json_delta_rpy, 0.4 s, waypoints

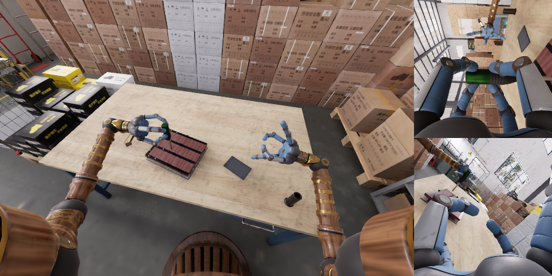R 567 -270 260, 34 92 19, 94 -34 0, 29, tips 0 -24 163, 146 0 157, 0 24 163, -146 0 157. L 629 213 276, -10 -100 -1, -72 8 -69, 38, tips 0 31 176, 30 2 177, -1 -27 176, -27 -3 176. Base. Head 0 50. Camera 112 1 834, 64 0 -77, 0 -100 0

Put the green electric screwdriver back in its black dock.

{"right": {"position": {"x": 0.0, "y": -0.4, "z": -0.3}, "rotation": {"roll": 0.1, "pitch": 0.0, "yaw": 0.0}, "thumb": {"thumb_x": 0.0, "thumb_y": -0.1, "thumb_z": 0.0}, "index": {"index_x": -0.5, "index_y": 0.0, "index_z": 0.5}, "middle": {"middle_x": 0.0, "middle_y": 0.1, "middle_z": -0.1}, "ring": {"ring_x": 0.0, "ring_y": 0.0, "ring_z": 0.2}}, "left": {"position": {"x": -34.7, "y": -148.9, "z": 14.7}, "rotation": {"roll": -0.3, "pitch": 0.1, "yaw": -1.1}, "grip": 0.12, "thumb": {"thumb_x": -3.0, "thumb_y": -19.3, "thumb_z": -11.1}, "index": {"index_x": -31.0, "index_y": -20.1, "index_z": -20.2}, "middle": {"middle_x": 19.2, "middle_y": 29.7, "middle_z": -19.1}, "ring": {"ring_x": 28.0, "ring_y": 19.8, "ring_z": -18.0}}, "head": {"pan": -0.2, "tilt": 0.1}}
